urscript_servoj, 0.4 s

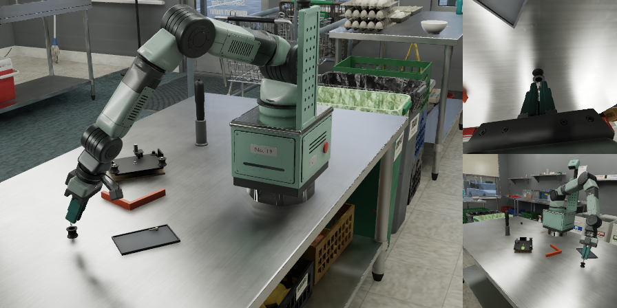R joints -74 65 -18 84 -17 18 74, 352 478 59, 43 9 -90, -17 99 2, 8. Camera -629 1469 713, 44 -83 -35, -88 -47 -2
servoj([-1.2885, 1.1323, -0.3135, 1.4609, -0.2914, 0.3194, 1.2898])
rq_move(233)

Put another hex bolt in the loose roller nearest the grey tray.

servoj([-1.2895, 1.1437, -0.3158, 1.4572, -0.2891, 0.3123, 1.2925])
rq_move(236)
